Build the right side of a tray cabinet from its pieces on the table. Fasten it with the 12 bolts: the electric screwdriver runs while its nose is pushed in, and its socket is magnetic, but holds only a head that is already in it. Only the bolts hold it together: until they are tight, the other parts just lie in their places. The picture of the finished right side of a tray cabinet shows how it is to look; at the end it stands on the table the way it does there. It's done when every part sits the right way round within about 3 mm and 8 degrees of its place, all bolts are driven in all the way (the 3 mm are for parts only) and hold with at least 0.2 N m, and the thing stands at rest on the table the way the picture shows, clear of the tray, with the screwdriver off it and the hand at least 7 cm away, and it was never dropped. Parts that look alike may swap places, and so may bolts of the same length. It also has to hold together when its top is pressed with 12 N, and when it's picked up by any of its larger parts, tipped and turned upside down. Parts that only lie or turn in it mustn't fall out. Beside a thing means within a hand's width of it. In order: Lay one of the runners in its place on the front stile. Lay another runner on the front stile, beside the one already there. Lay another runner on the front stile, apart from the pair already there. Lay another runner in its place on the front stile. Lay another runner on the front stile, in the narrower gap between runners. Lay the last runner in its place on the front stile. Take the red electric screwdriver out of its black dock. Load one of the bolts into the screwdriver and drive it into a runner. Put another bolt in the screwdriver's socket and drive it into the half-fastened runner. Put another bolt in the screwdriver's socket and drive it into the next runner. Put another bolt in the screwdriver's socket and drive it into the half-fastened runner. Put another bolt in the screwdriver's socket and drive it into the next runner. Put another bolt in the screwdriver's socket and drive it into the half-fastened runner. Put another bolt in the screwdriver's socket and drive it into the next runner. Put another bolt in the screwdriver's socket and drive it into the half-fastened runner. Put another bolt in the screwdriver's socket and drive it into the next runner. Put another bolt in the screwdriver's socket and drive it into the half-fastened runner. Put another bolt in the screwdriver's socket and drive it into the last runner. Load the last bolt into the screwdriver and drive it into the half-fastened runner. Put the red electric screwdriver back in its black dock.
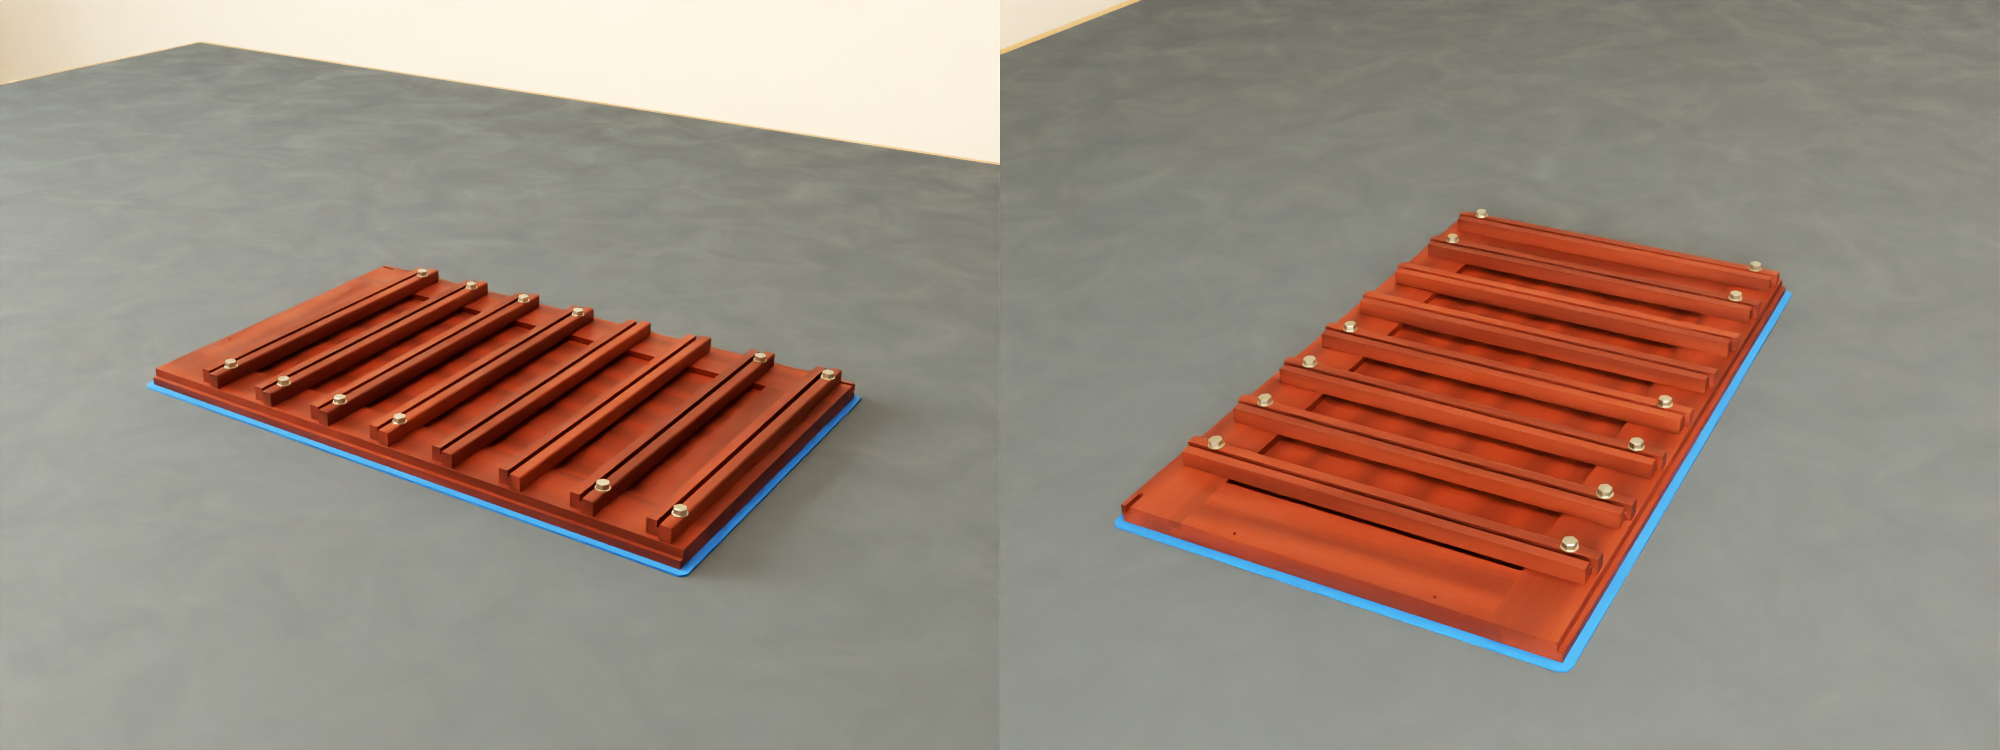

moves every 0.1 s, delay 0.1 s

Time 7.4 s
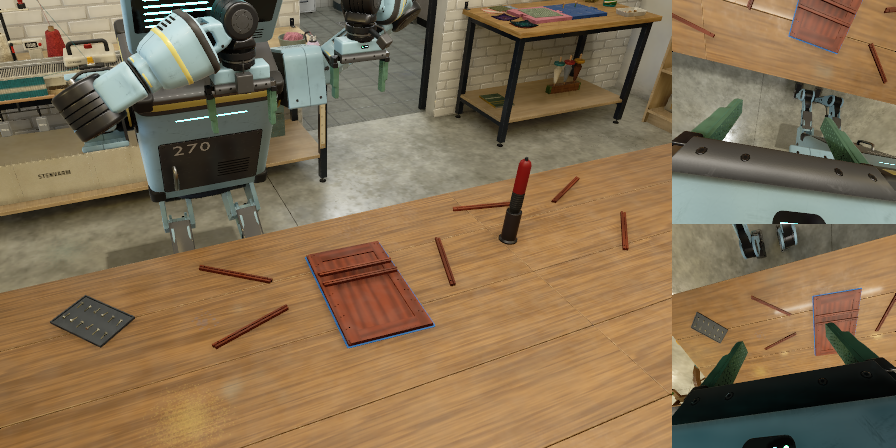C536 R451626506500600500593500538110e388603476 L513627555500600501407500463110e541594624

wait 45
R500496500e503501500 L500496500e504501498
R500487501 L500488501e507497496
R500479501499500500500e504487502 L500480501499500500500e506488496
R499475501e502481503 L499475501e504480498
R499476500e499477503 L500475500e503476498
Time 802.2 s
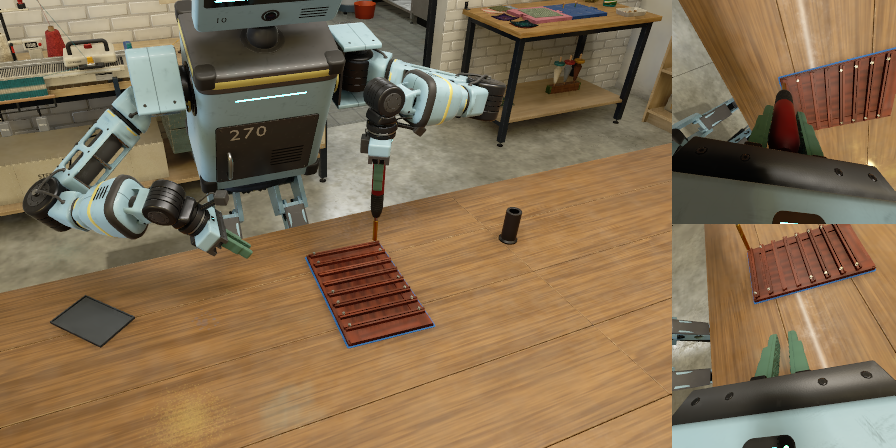C536 R451691483568570519528499404014e344670500 L525671522499600501485500401030e589632562

hold
hold
hold
hold
Le498510499
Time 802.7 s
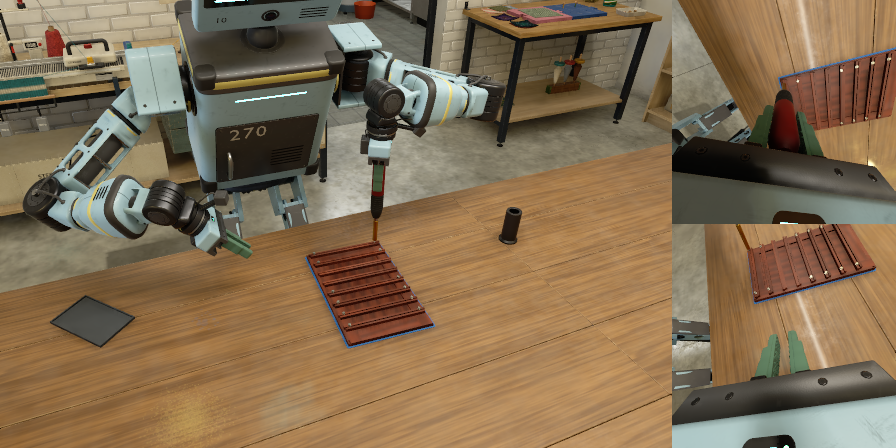C536 R451691483568570520528500404014e344670500 L525672522499600501485500401030e589633562

L500503500
L500504500
hold
hold
hold
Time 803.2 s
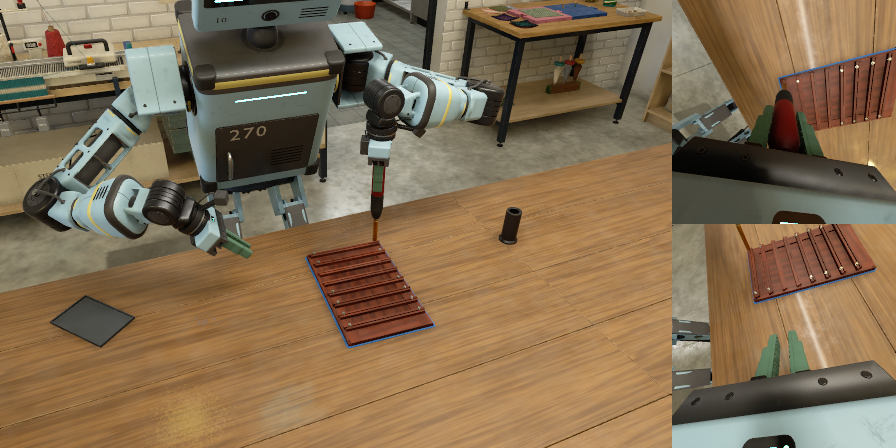C536 R451691483568570520528500404014e344670500 L525672522499600501485501401030e589635561

R502501500500500500493 L500503500
R506502502499500501500 L500504500
R513504504499500503500
R523506506499500504500
R532508508498500505500
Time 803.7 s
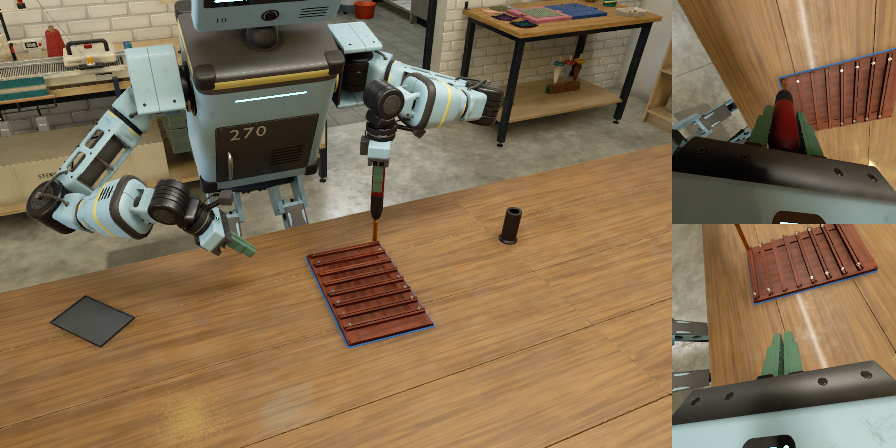C536 R454692484567572519528499404003e347672499 L525672522499600501485501401030e589635561

R539510510498500507500
R543511511498500508500 L500504500
R545512512497500508500
R545512512497500508500
R545512511498501507500
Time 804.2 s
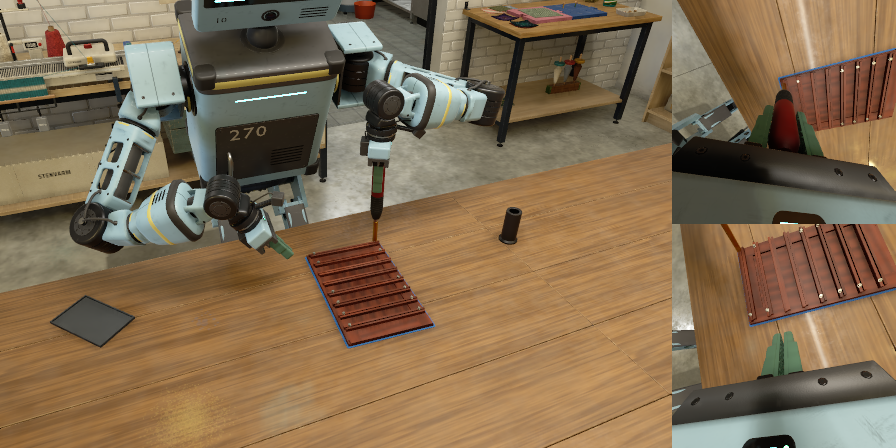C536 R476697490557581516528500404003e373680490 L525673522499600501485501401030e589635561

R546511511498501507500
R545512511497500508500
R544512511497500507500 L500504500
R540513510498500506500
R533513508498500506500
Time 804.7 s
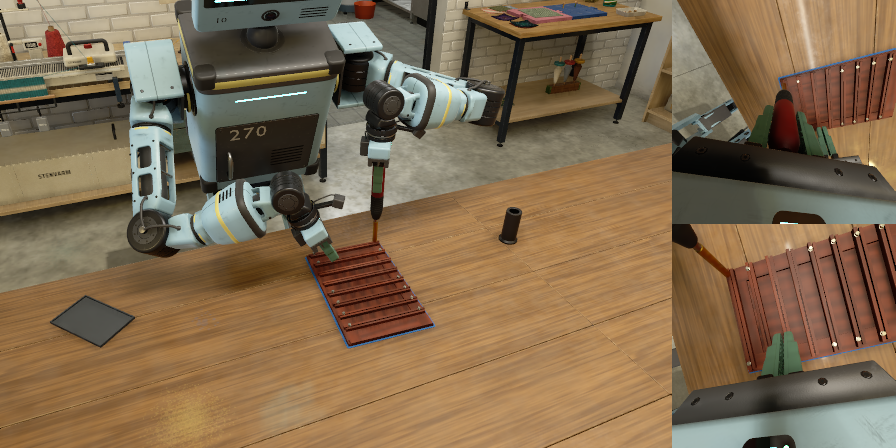C536 R501704495545589513528500404003e404681488 L525673522499600501485501401030e589635561

R525512506499500504500
R516511504499500502500
R507511502
R502509500
R501507500500500500500 L500504500
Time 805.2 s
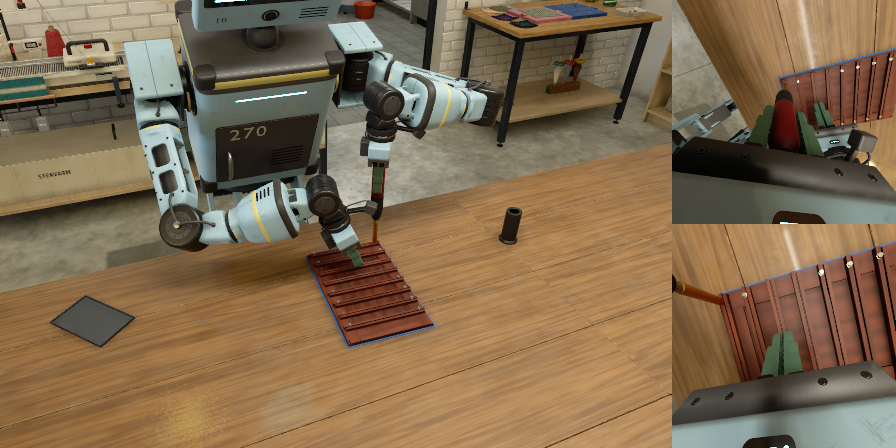C536 R513711498538592511528500404003e418680490 L525673522499600501485501401030e589635561

R500505500
hold
hold
hold
L500504500
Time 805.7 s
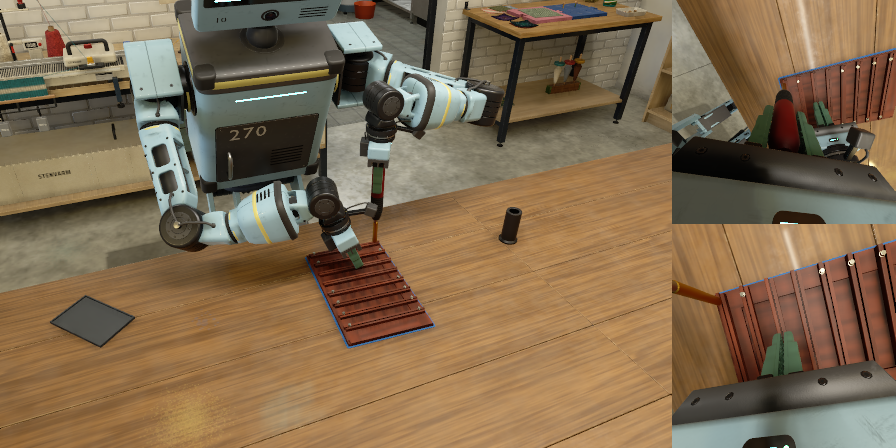C536 R513711498538592511528499404003e418680491 L525673522499600501485501401030e589635561

hold
hold
hold
hold
hold
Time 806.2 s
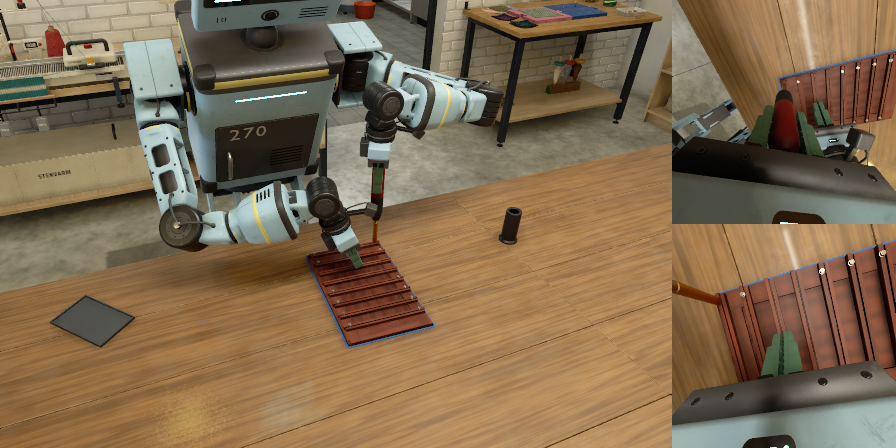C536 R513712498538592511528499404003e418680491 L525673522499600501486500401030e589636561

L500504500
hold
hold
hold
hold
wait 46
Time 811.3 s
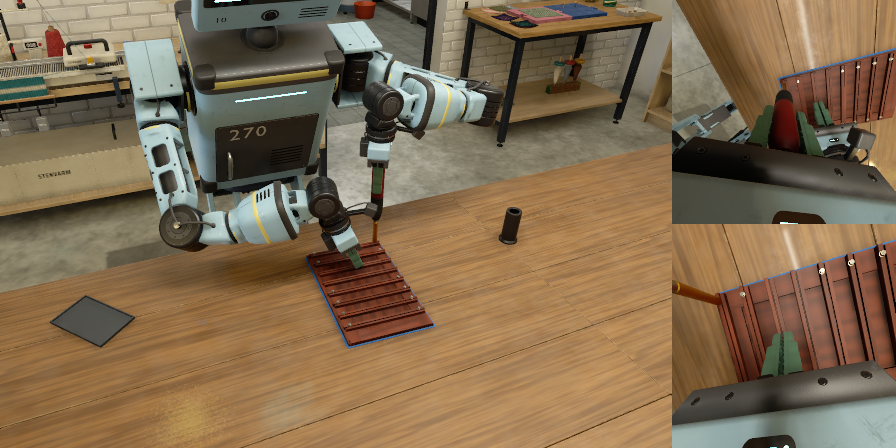C536 R513712498538592511528499404003e418680491 L525673522500600500485500401030e589636561

hold
hold
hold
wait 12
L500498500
L500487500
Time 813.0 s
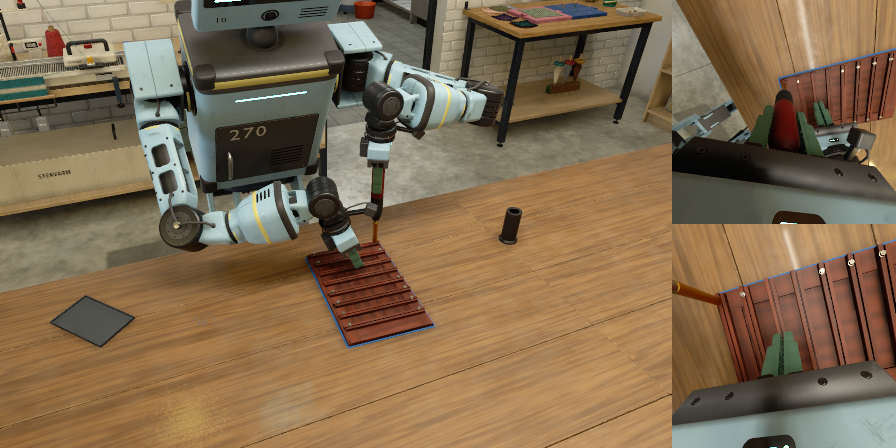C536 R513712498538592511528499404003e418680491 L525673522500600500485500401030e589636561

R500503500 L499483500e501484498
R500500500 L500488500
R499495500 L501495500e501490501
R498490500 L502496500
R493487498 L505493501
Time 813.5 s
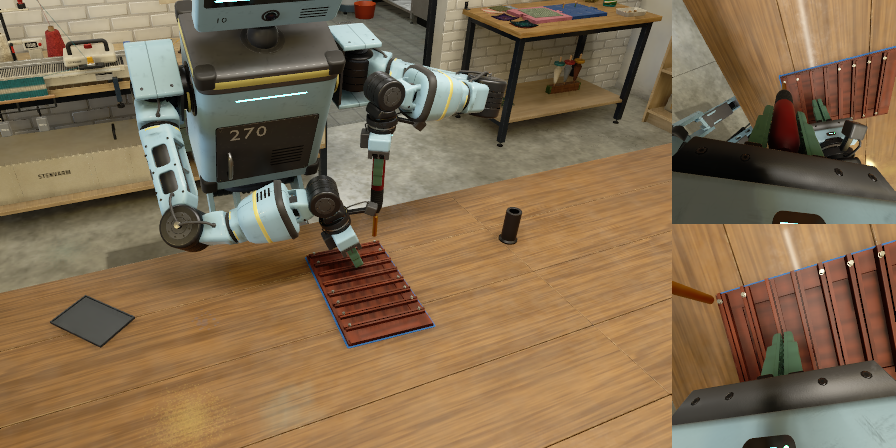C536 R513710498538592511528500404003e418680490 L525668522499600501485501401030e589630561

R485487494499500502500 L513491502
R475488489498500504500 L522490503
R465490486498500505500e477498490 L533489503
R457491483499500505500 L540488504
R453492482499500506500 L544487505
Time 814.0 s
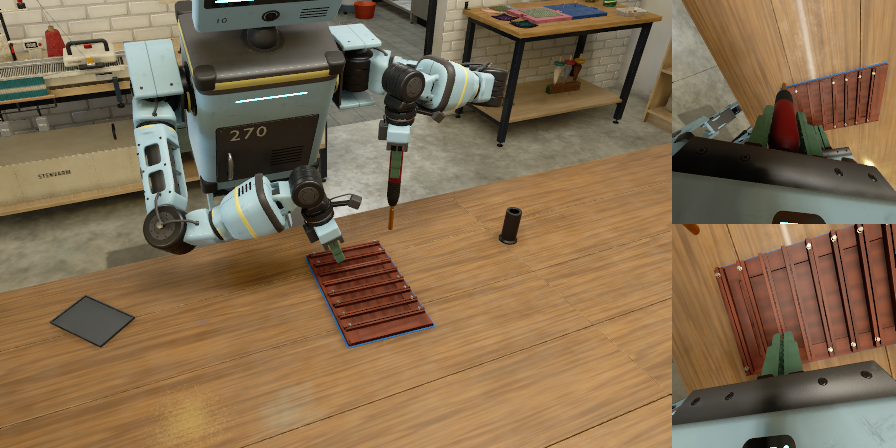C536 R500704493533594508528499404003e411678486 L537663523499600501485500401030e593628570

R450491481499500507500 L547486505
R449491480499500507500 L548487506
R450491480498499506500e460485489 L548487506e502492532
R450491480498499506500e458478488 L549487506
R450492480499500507500 L549487505
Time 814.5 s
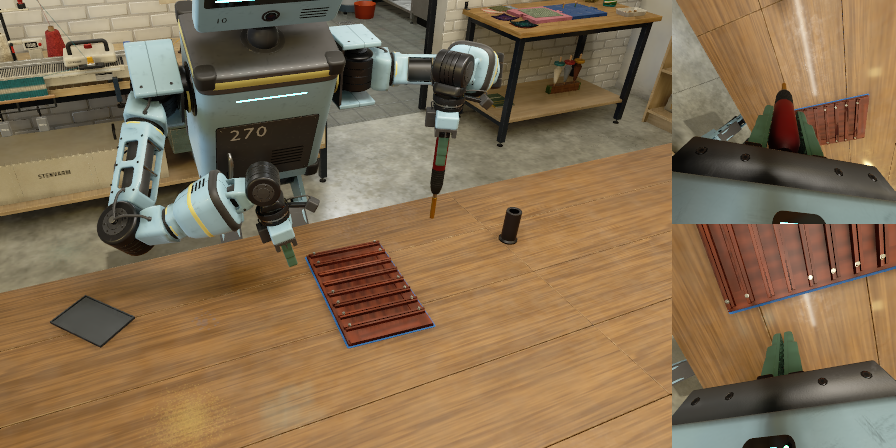C536 R472698483522597505529499404003e390673480 L563656526498600501485500401030e596625591

R451492480499500507500e459473492 L548488505
R451491480498500507500 L548488505
R451491480498500506500 L549486505
R451492481499500506500 L548486505
R450492480499500507500 L547487504
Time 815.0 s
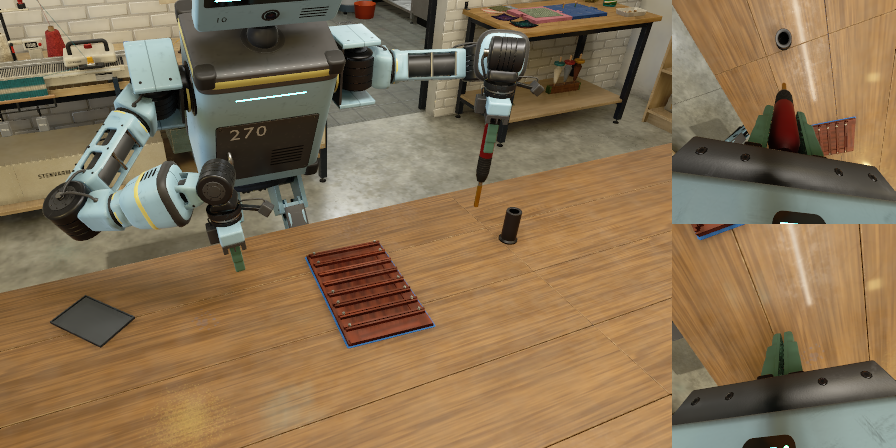C536 R445694472510599502528499404003e367660478 L590649528498600500485500401030e596623600

R453492482499500506500 L544488504
R459492484499500505500 L538490504500501499500
R468494487499500505500 L529492503
R478496491499500503500 L520494501e500494497
R488498495499500502500 L512496500
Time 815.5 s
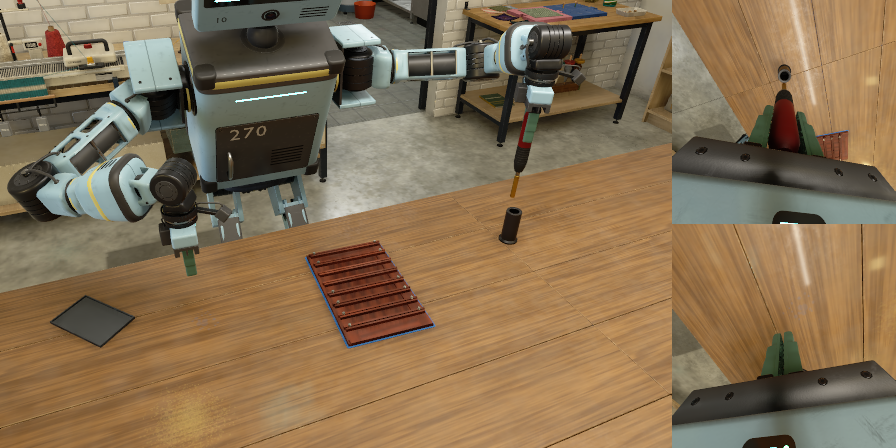C536 R423690464500600500529500404003e350651483 L611644531498600501484500401030e596622599

R495500498
hold
hold
hold
hold
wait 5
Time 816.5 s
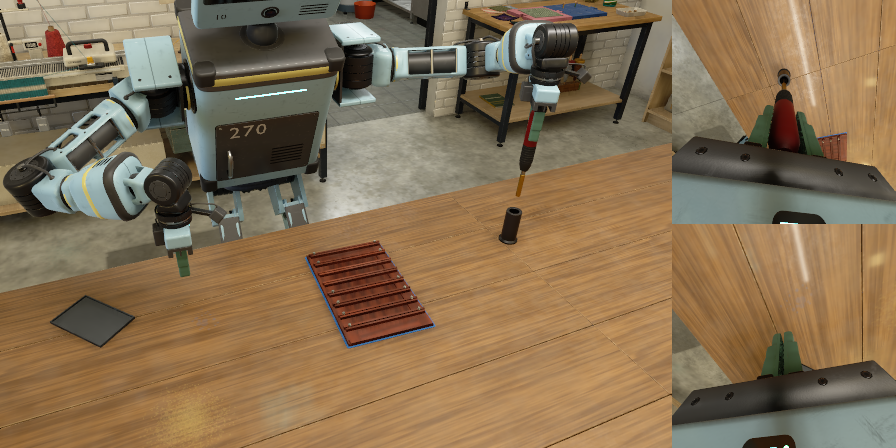C536 R421689463499600500529500404003e348649484 L613643530499600500484500401030e596621599

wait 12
L500500500
L500504500
L499509500
L499515501
L500521501
L501526500
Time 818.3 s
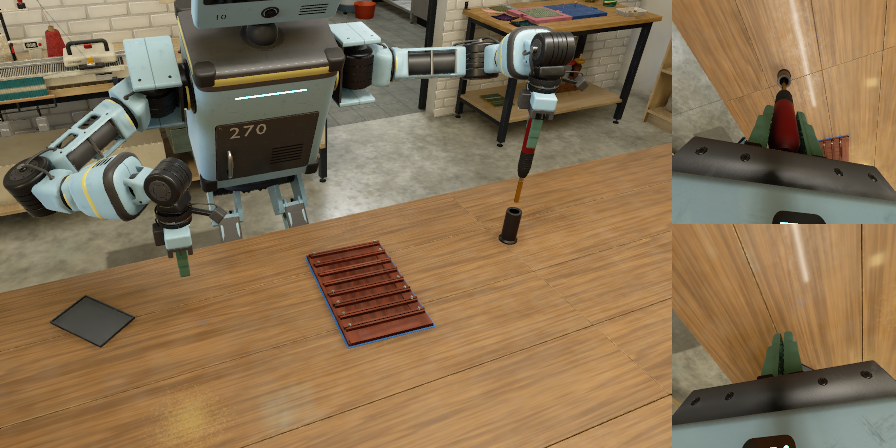C536 R421689463499600500529500404003e348649484 L613649531499600500484500401030e595622600

L501528500
L500529500
L500528500
L500527500
L500524500
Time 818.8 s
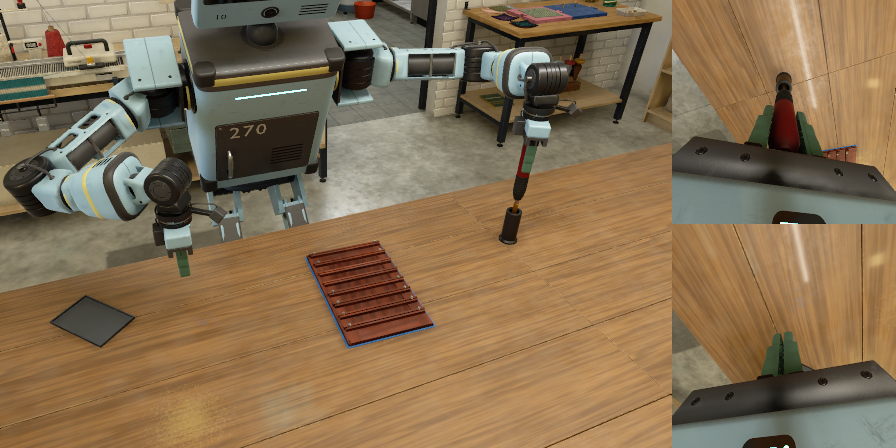C536 R421689463499600500529500404003e348649484 L613665530499600501484500401030e595624604

L500520500
L500516501
L499511501
L499506500
L499503500
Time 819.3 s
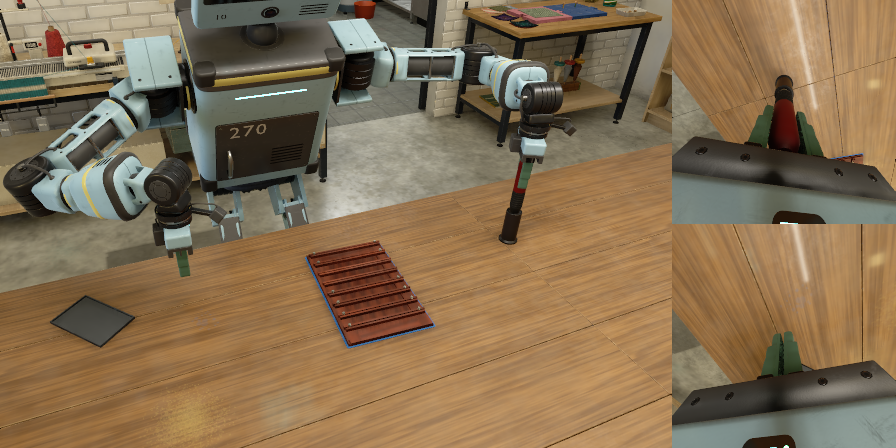C536 R421689463499600500529500404003e348649484 L613675531499600500484500401030e595626606

L500501500
hold
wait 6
L499502500500500500530
hold
hold
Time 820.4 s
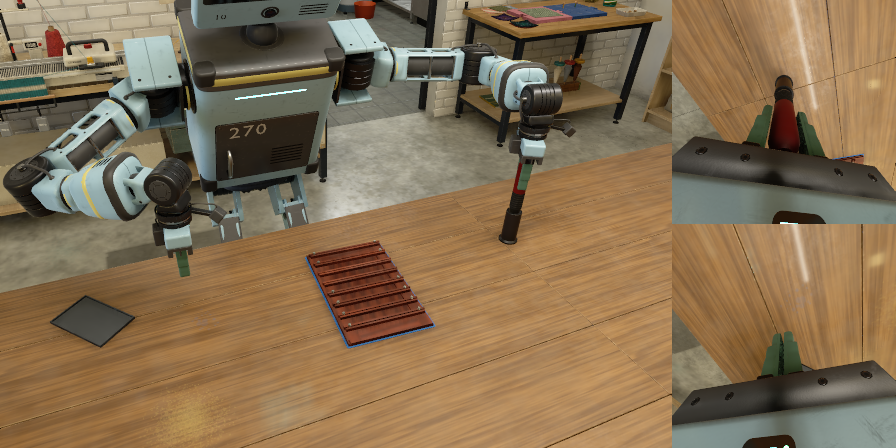C536 R421689463499600500529500404003e348649484 L613676531499600500484500401040e595626606

hold
L501499500
L501495500
L500489500
L499481500
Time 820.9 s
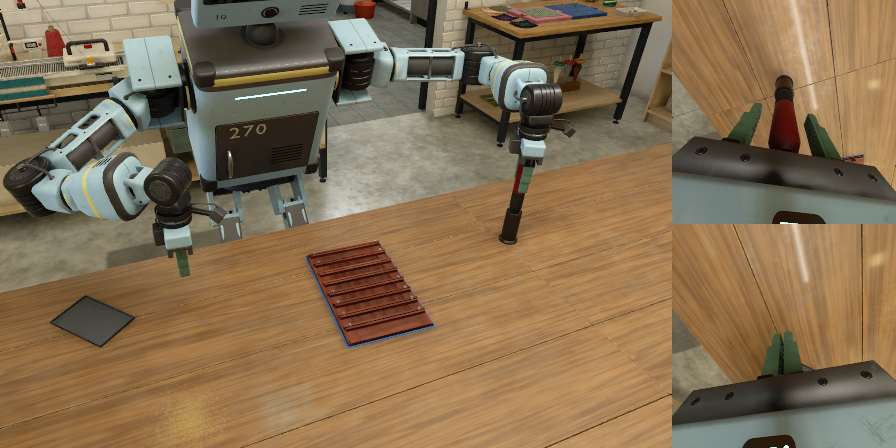C536 R421689463499600500529500404003e348649484 L613675531499600500484500401060e595626606

L499474500
L500467500
L501461500
L501463500e501492491
Re500500500 L500469500
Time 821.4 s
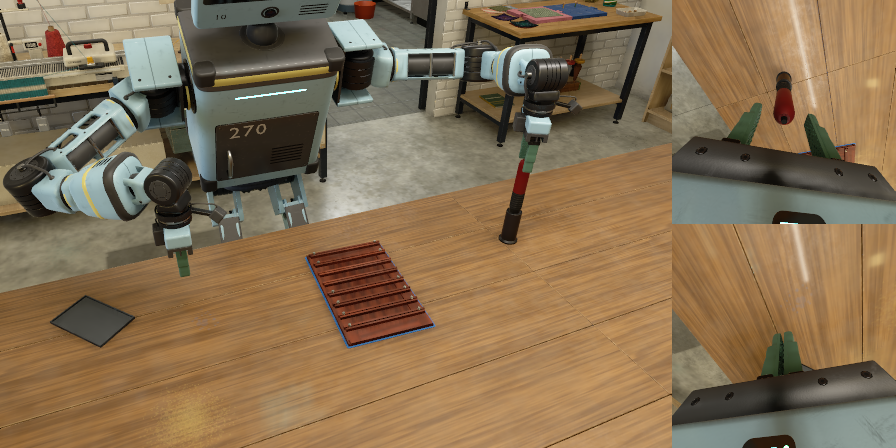C536 R421689463499600500529500404003e348649484 L613659531499600500484500401060e595624603

L500478500e501495493
L500486500
L500491500
L500499500
hold
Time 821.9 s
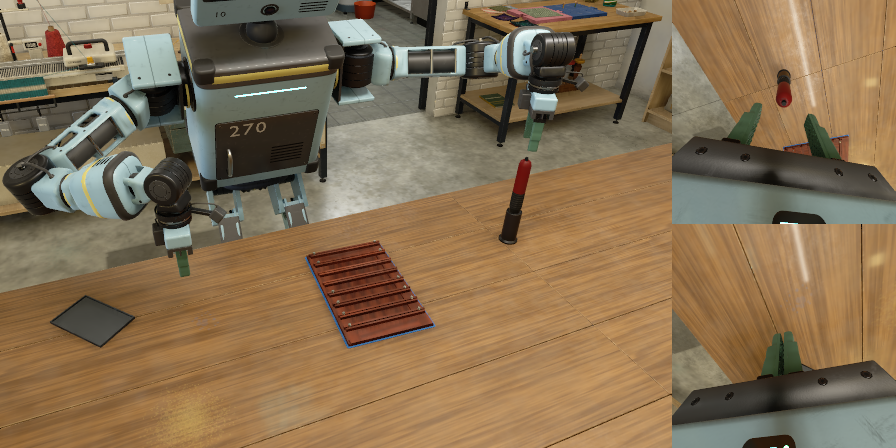C536 R421689464499600500529500404003e348648485 L613648531499600500484500401060e595621600

L500500500
hold
hold
hold
hold
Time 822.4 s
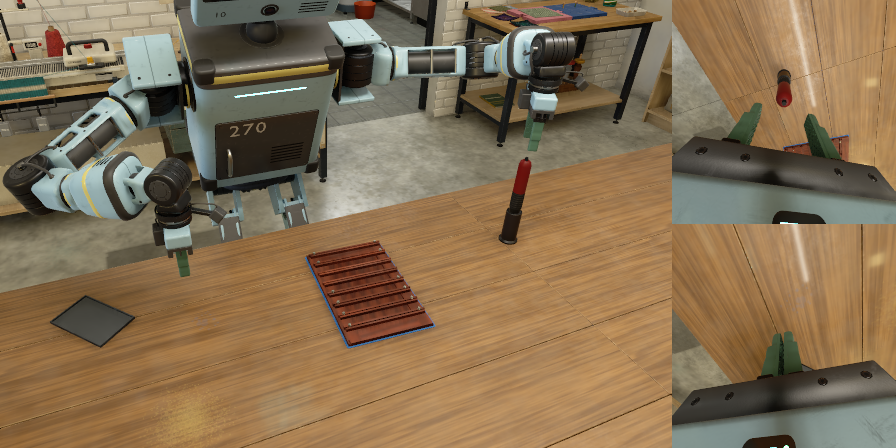C536 R421689463499600500529500404003e348648485 L613648531499600500484500401060e595621600

hold
hold
hold
hold
hold
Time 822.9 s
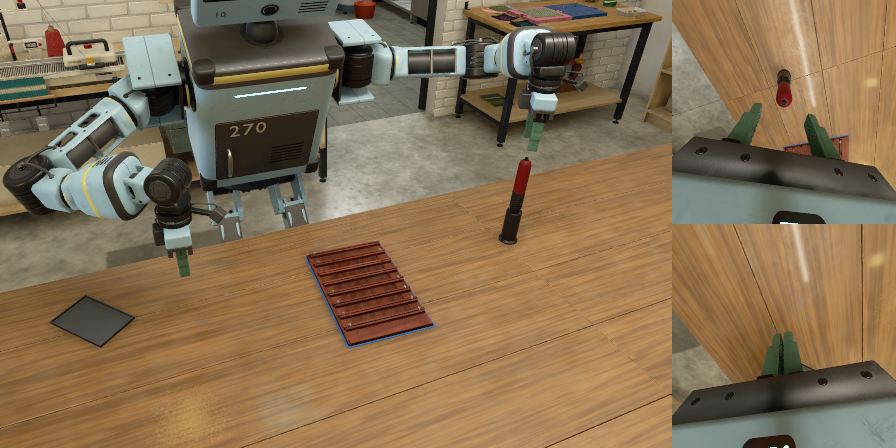C536 R421689463499600500529500404003e348648485 L613648531499600500484500401060e595621600

done
